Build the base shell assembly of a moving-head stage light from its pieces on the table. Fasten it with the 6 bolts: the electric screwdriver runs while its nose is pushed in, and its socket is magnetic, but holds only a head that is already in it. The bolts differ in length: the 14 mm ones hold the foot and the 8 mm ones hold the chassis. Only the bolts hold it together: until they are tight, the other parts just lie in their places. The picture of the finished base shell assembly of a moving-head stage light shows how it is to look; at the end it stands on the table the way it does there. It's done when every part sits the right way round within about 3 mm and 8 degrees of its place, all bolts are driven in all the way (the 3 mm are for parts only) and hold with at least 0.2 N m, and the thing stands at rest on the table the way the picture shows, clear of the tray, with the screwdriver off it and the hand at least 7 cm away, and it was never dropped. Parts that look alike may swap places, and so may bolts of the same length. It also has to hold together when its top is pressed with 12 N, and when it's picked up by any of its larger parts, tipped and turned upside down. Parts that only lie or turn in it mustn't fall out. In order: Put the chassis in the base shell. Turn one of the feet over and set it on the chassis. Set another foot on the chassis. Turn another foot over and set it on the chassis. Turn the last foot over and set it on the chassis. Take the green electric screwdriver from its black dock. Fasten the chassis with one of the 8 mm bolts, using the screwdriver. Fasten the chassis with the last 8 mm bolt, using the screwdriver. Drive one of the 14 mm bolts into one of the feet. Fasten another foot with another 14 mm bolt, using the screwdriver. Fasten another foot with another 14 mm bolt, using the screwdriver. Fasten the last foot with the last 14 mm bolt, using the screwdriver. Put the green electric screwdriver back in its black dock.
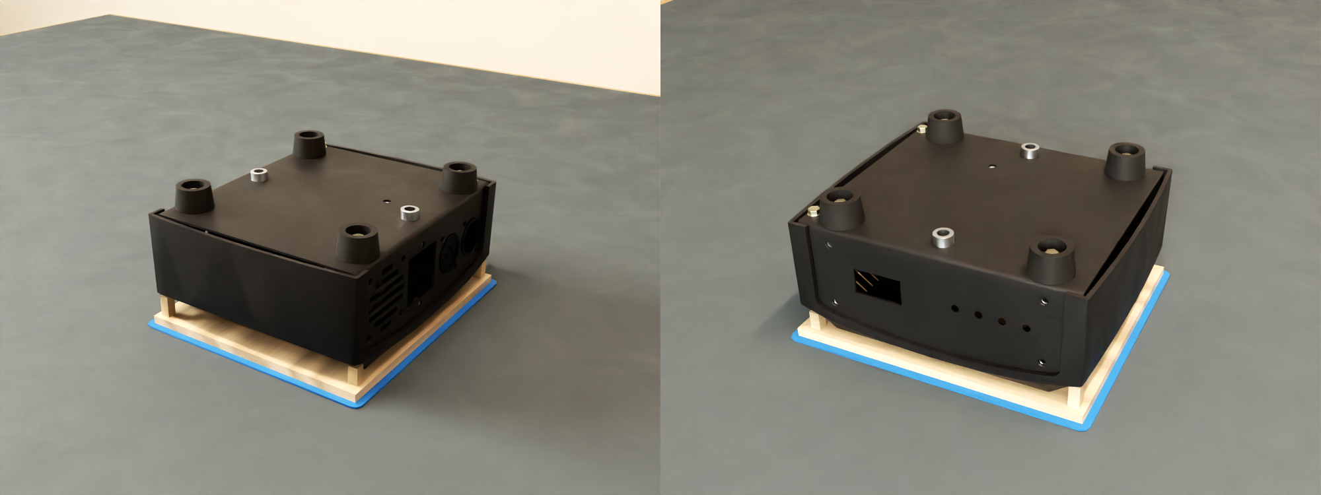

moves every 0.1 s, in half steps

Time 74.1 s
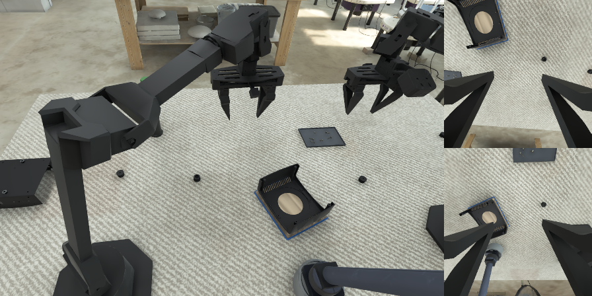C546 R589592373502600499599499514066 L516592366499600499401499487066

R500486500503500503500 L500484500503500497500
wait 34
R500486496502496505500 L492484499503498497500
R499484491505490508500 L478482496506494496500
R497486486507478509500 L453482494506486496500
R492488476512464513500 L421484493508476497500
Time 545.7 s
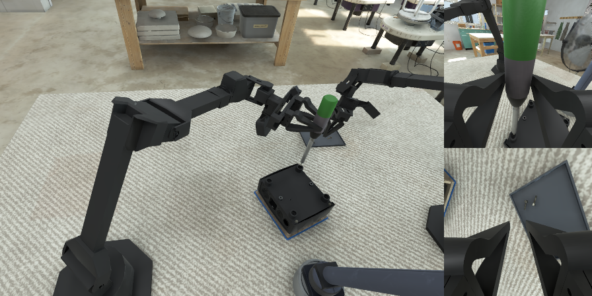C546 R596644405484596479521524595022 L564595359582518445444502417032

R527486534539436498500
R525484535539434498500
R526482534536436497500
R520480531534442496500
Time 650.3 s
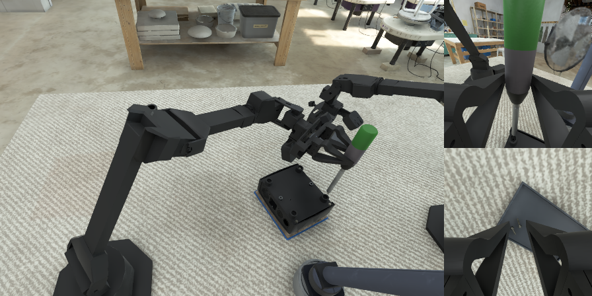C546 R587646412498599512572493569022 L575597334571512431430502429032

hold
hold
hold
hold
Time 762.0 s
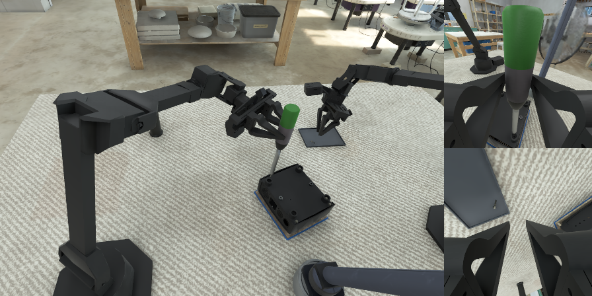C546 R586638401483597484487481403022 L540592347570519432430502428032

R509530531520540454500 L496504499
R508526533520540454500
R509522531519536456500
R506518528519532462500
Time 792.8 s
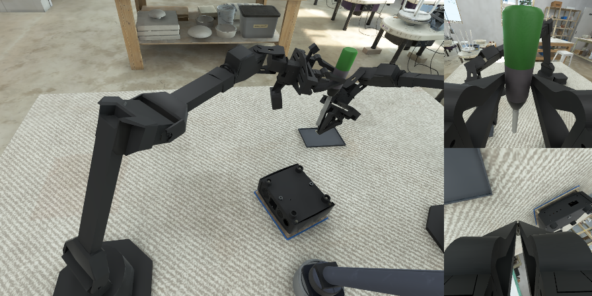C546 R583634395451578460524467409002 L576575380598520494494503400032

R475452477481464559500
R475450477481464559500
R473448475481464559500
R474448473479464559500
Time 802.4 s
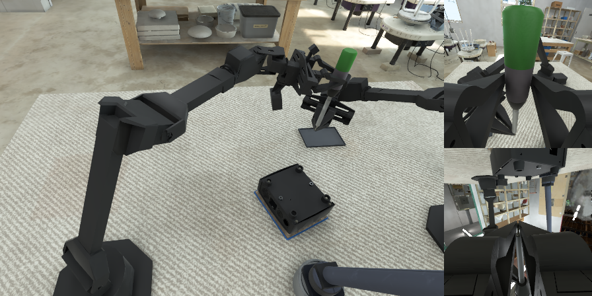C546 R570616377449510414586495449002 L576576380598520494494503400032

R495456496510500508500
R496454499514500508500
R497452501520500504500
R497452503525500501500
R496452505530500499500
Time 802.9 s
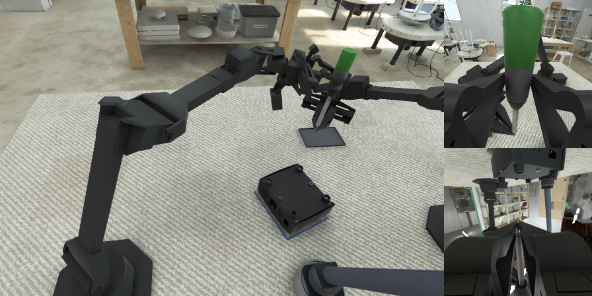C546 R570616377450515415586495449002 L576576380598520494494503400032

R496452505534500496500
R496450505534500496500
R497450503532502495500
R495450502529502498500
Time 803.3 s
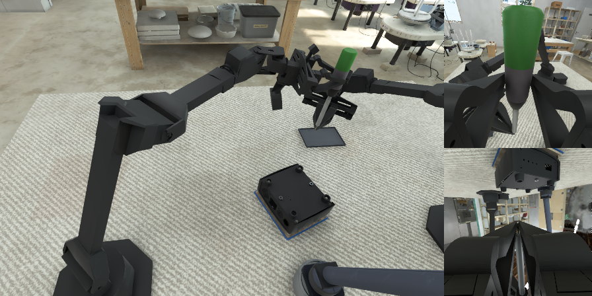C546 R571616378452528417586495448002 L576576380598520494494503400032

R496448500525500501500 L498470493
R494444500519500507500 L500474494
R493438497 L500482494503500497500
R491422495509500516500 L501504496501502503500
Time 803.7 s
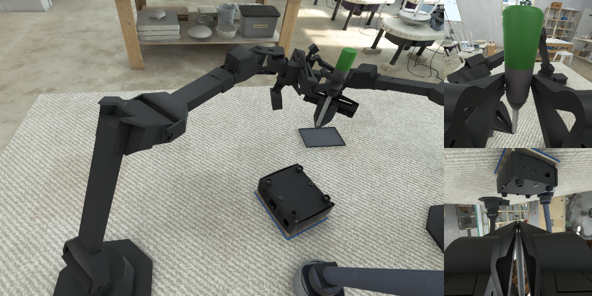C546 R571616379453536420585496448002 L576575380598520494494503400032

R490412492508500518500 L503518497500502504500
R490414492 L503514497
R492428493507500516500 L503504497501502503500
R492454493506498511500 L501484496505502498500
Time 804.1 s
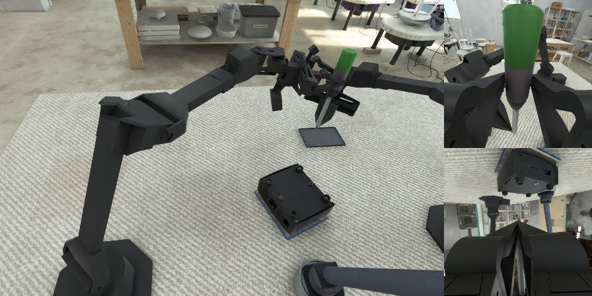C546 R571615379452536420585496447000 L576576380598521494494501400032

R492476493504498506500 L500468494507500494500
R498482499503500503500 L498470495502500494500
hold
hold
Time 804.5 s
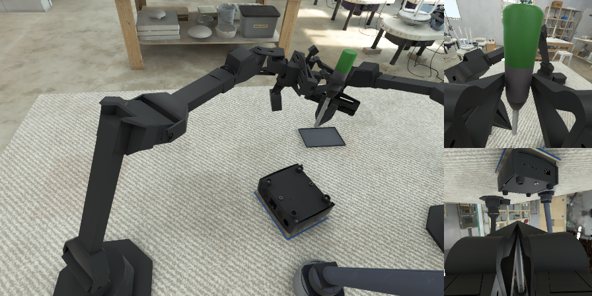C546 R571615379452536420585496447000 L576577380598521494494501400032

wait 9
R500486504
R502490507
R506492513
R508494518503500503514
R512494524503500503508
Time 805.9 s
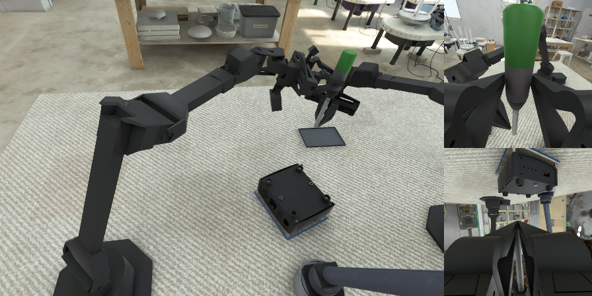C546 R572615380452536420585496447000 L576577380598521494494501400032

R513492527503500503517
R513492527
R512490524503500503512
R508490518
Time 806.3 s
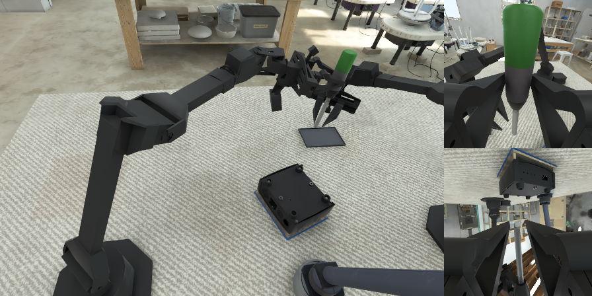C546 R574616384452536420585496447023 L576577380598521494494501400032

R505490515
hold
hold
hold
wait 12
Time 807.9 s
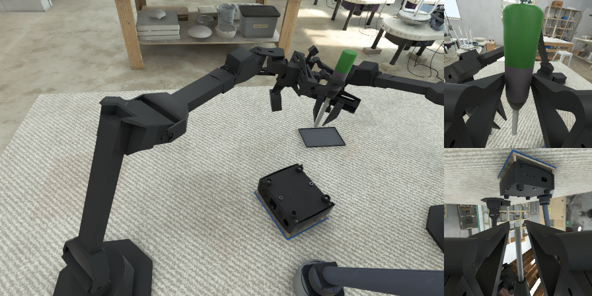C546 R574616385452537420585496447023 L576577380598521494494501400032

hold
hold
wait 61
R502486505501500503503 L493458495505500493500
R505484510 L484444492505500491500
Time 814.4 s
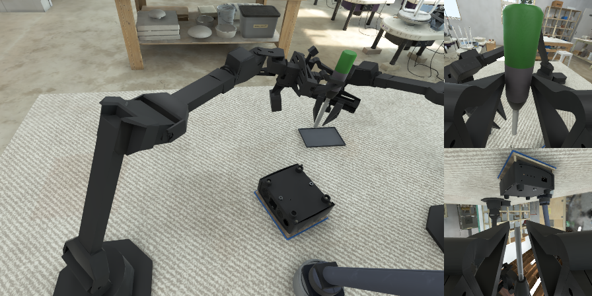C546 R575617385452537420585496447023 L576577380598521494494500400032

R509480514503500503495 L471432491506500490500
R521470517507500505500 L454426493
R532466510512496507500 L435416496
R544472491520492510500 L417414498
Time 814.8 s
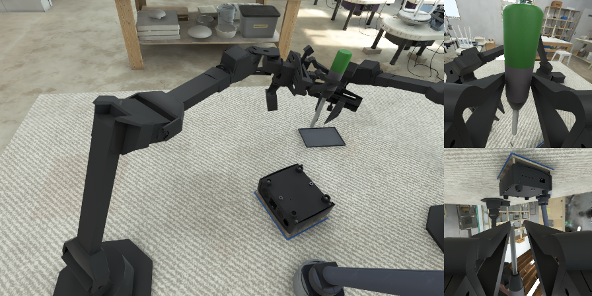C546 R577616386453537420585496448020 L572576380598521493493500400032

R554480465527486513500 L410420499
R561494438535478516500 L411426497
R564510420540470518500 L421428493
R564522413545464522500 L440434489
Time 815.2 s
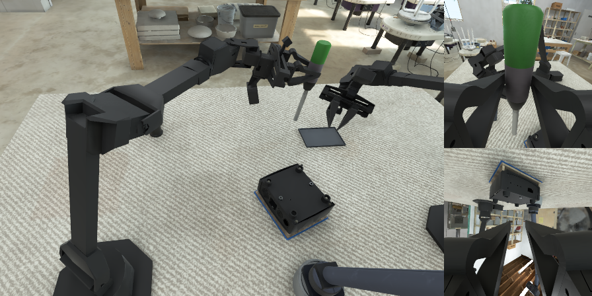C546 R585618381457544421589507456020 L561573382598521494494501400032

R559528414547458523500 L458438486
R552530428548454525500 L474442484
R541530443548452525500
R529530460547450527500
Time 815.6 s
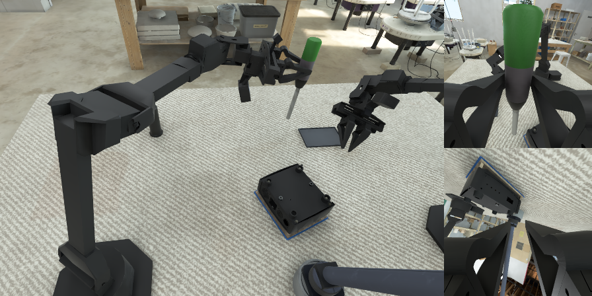C546 R595626367471559425595529487020 L555572383598521494494500400032

R520528471547448527500
R514526480545444528500 L491446486507500492500
R511524487545442528500
R510522491543438527500
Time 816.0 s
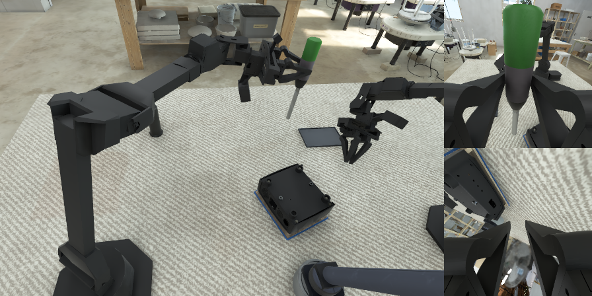C546 R598634363484573433588542524020 L555572382598521494494500400032

R507520492543436527500
R507516494541434527500
R506514496539432528500
R502512501537430527500
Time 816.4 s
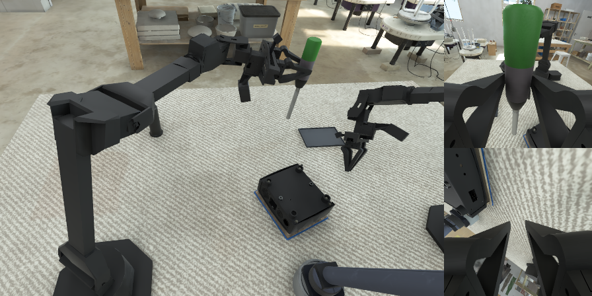C546 R600639362494583444569544558020 L555572382598521494494500400032

R495512507536430525500
R481514516534430524500
R466514526534430524500
R449512536534430524500
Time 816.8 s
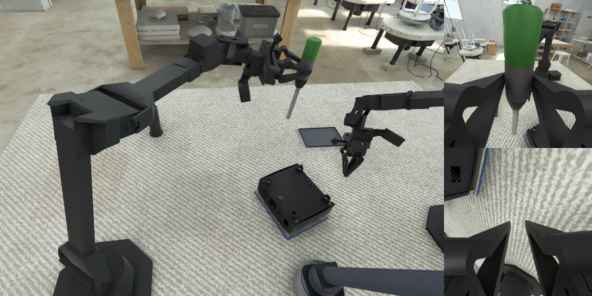C546 R599643363504592460528537588020 L555572382598520494494500400032

R436512544534432524500
R424510548534432524500
R414506550534430524500
R406504554534430522500
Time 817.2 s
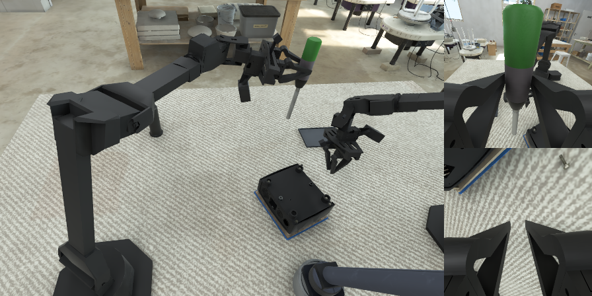C546 R589647369504598478487522597020 L555572382598520494494500400032

R402500554534432522500
R405498551533438519500
R412494545530444518500
R428492536525458514500
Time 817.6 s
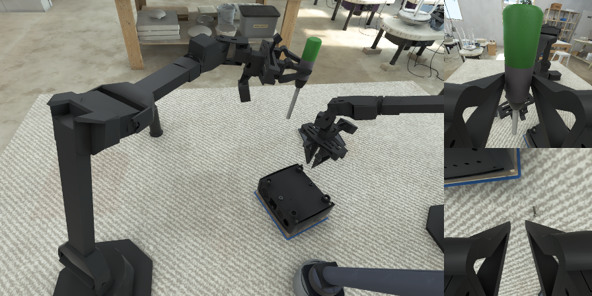C546 R577648376500600494455506589020 L555572382598520494494500400032

R445490526519470512500
R464488516
R477488510
hold
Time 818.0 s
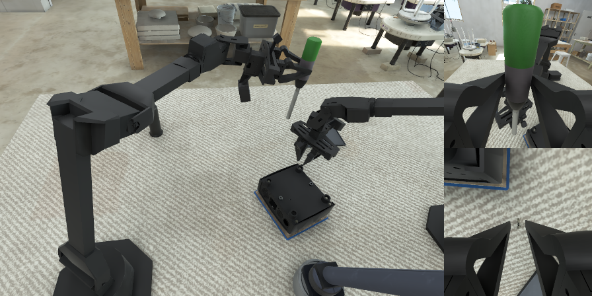C546 R570649379497600502441496581020 L555572382598520494494500400032

hold
hold
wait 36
R490490503503498503497
R495496502501498503500
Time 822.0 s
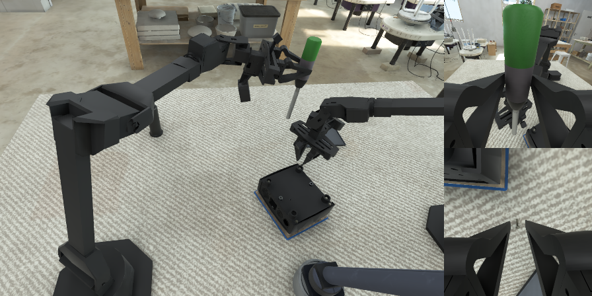C546 R570649380496600502441496580020 L555571382598520494494500400032

R496504499501498503492
R496512499499498502500
R497518497499498502500
R497516497
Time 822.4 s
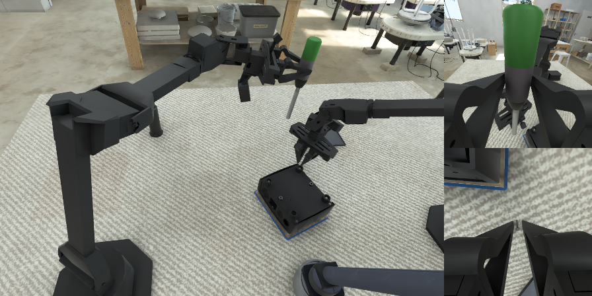C546 R570651380497600502440496580012 L555571382598520494494500400032

R496514499
R496510499
R496506499501498503503
R496502499
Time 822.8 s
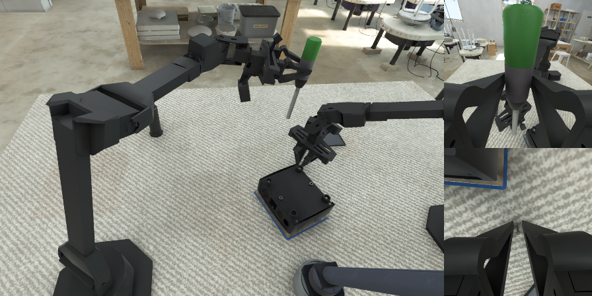C546 R570654379496600502440496580012 L555571382598520494494500400032

R496500499
hold
R496496499499500502503
R497496497500500500496
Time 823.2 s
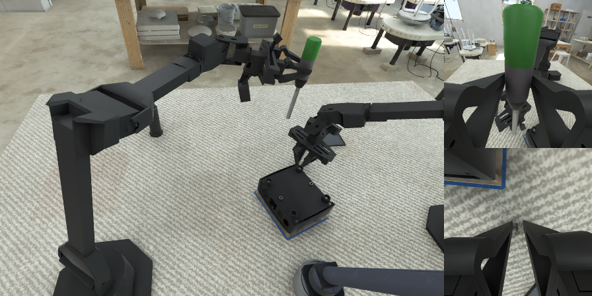C546 R570654380496600502440495580014 L555571382598520494494500400032

hold
R496496499
hold
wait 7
R496496500501500503491
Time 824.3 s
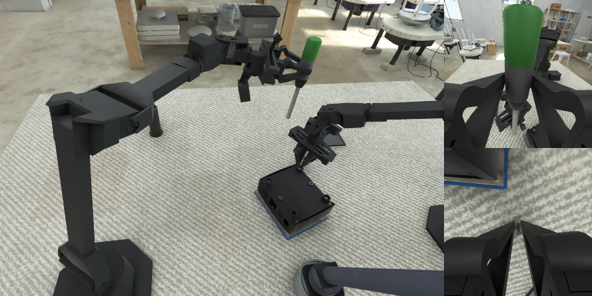C546 R570654379496600502440496580009 L555571382598520494494500400032

hold
hold
hold
hold
hold
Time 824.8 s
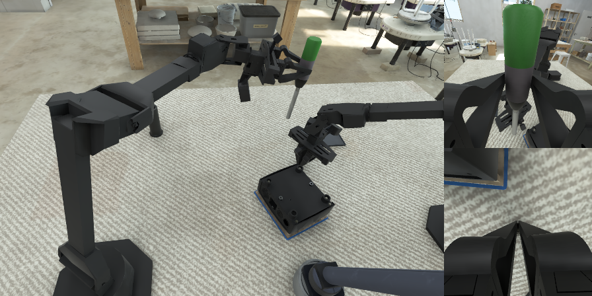C546 R570654379496600502440496580002 L555571382598520494494500400032

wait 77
R493490502
R490470505502500505500
R484450507503500508500
R486434509503504508500
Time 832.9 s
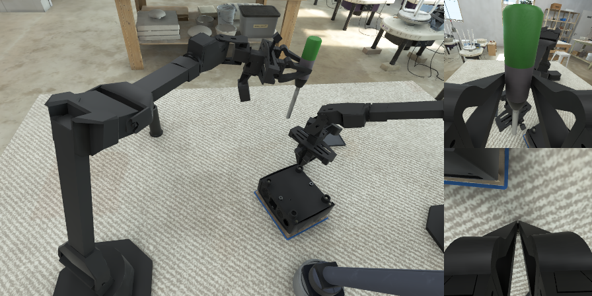C546 R570654379497600502440497580002 L555571382598520494494500400032

R485428511501508509500
R486438509495520507500
R484456509489532506500 L497454490
R479470509481548505500 L511464494505500493500
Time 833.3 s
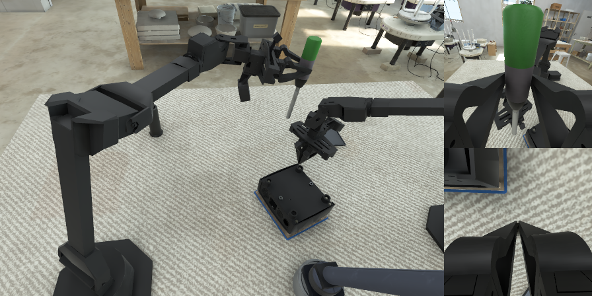C546 R569649379497600499447499585002 L555571382598520494494500400032

R473484509474558505500 L529472496
R469494507469564503500 L556476494505500491500
R466494506465566501500 L577482489505502491500
R464492503463568501500 L590478484506502490500
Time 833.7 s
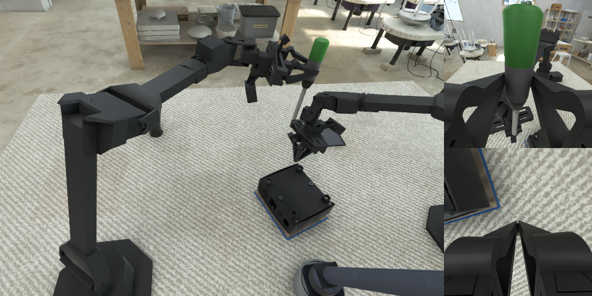C546 R566649380494599486474512596002 L559572383598520494494501400032

R465490501460570499500 L590474479507502488500
R468486498457570496500 L576472482
R473482498454570493500 L556470488506500490500
R479476494451568489500 L532468495
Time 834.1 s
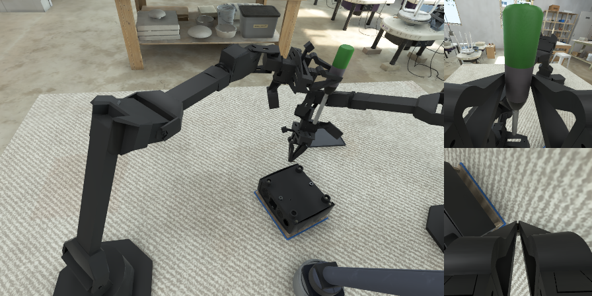C546 R562650379488594467515534593002 L573574380598518493493503400032

R484472492449566487500 L513470499
R488466491448562484500 L503474499
R492462493446560483500 L501474498502498494500
R493456495447556482500 L500476496
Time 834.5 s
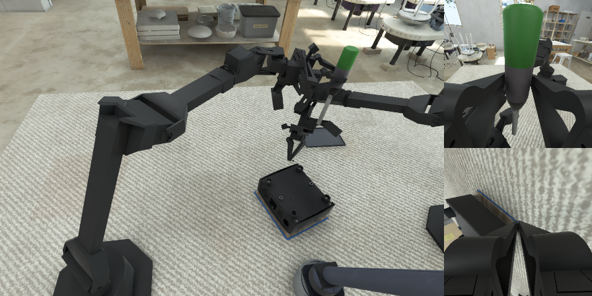C546 R560647377480581445555556562002 L576574380598517494493504400032

R494454498445554481500
R495450502443550480500
R496448505443548480500
R501442509442544478500
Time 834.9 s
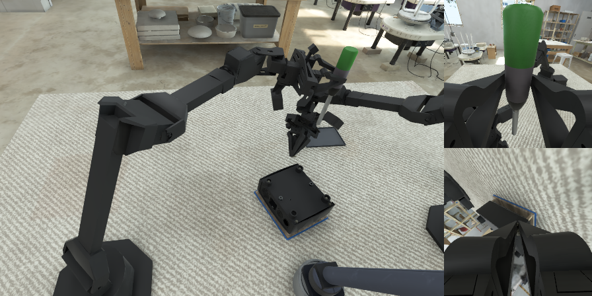C546 R561642376472564429577559523002 L576575380598517494494504400032

R506440511440542477500
R513438510437538473500
R522434511435536473500
R530418512435532473500
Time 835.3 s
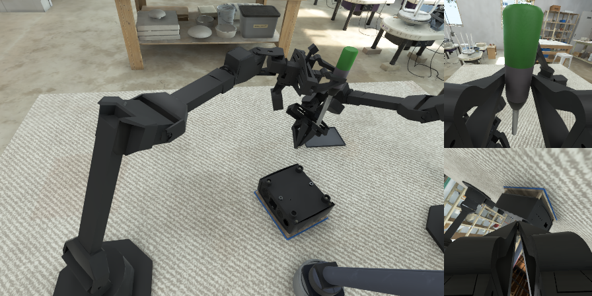C546 R562635377464546419587548489002 L576575380598517494494503400032

R535408514437528475500
R540404518437526475500
R540402518438524478500
R537406515445520481500
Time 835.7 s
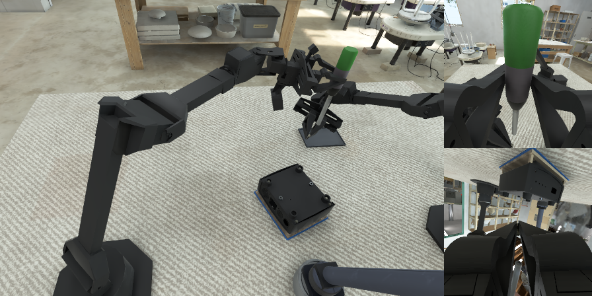C546 R569625379455518412589516458002 L576575380598517494494503400032

R527414508454514486500
R512426496469510492500
R501438487484506498500
R495448485
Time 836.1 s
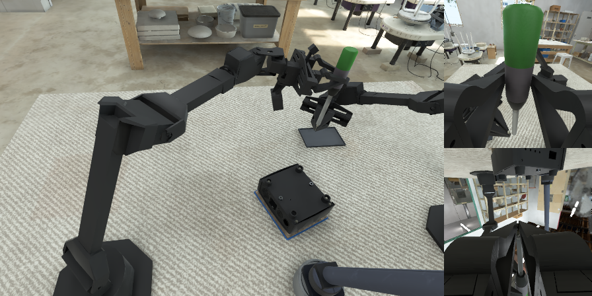C546 R572619380450502414586496450002 L576575380598517494494503400032

R493456484502500507500
hold
hold
hold
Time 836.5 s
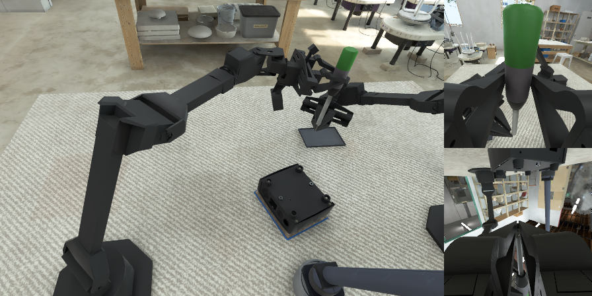C546 R571617378450500413586495450002 L576575380598517494494503400032

hold
hold
hold
hold
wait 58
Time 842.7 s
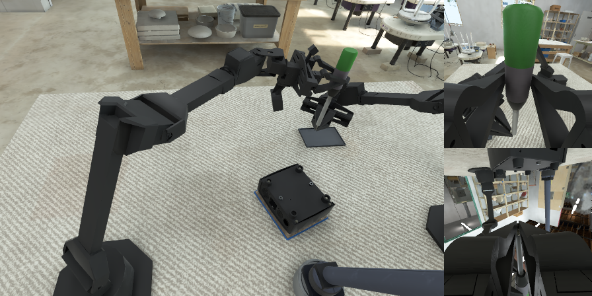C546 R571617378450500413586495450002 L576575380598518494494503400032

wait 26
R497466497
R496464494503500508500
R493462491501502509500
R494460489
R495458490
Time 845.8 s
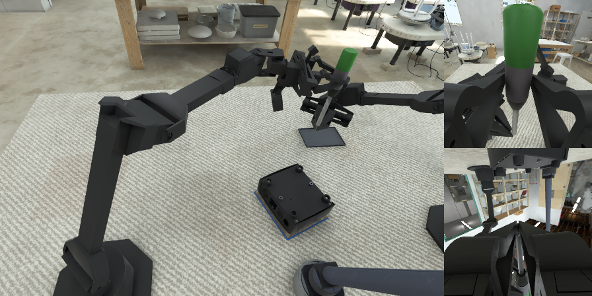C546 R571617377449498414586495450002 L576576380598518494494503400032

R496456494
R496456494
hold
R494456493505500508500
R493456491
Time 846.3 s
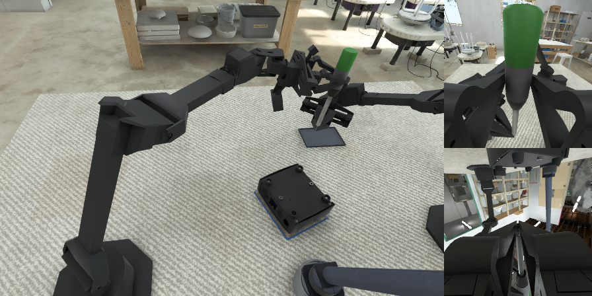C546 R570616377449498414586494450002 L576575380598517494494503400032

hold
hold
hold
hold
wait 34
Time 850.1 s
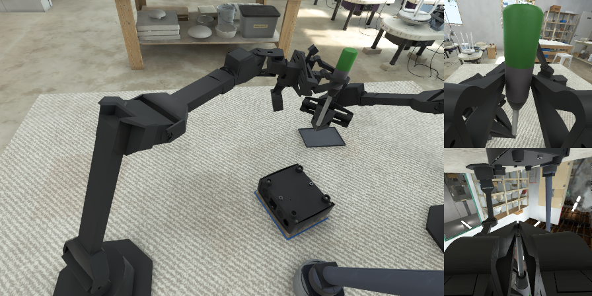C546 R570616376450498414586495450002 L576575380598517494494503400032

hold
hold
hold
hold
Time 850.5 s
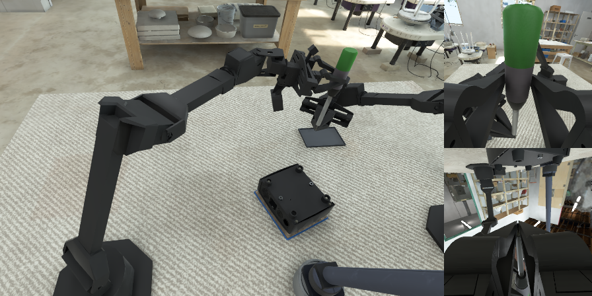C546 R570616376450498414586495450001 L576575380598517494494503400032

hold
hold
L498468493
hold
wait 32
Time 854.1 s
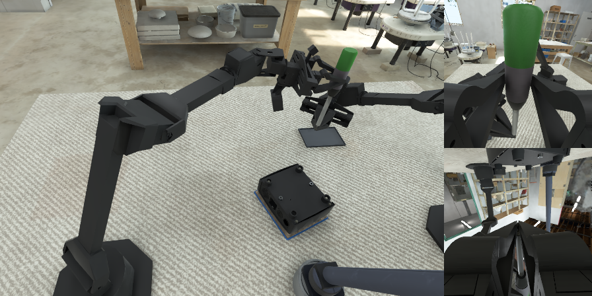C546 R570615376450498414586495450001 L576575380598517494494503400032

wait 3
R498460499508500507500
R499458502512500507500
R500456506518502503500
R501456509526502499500
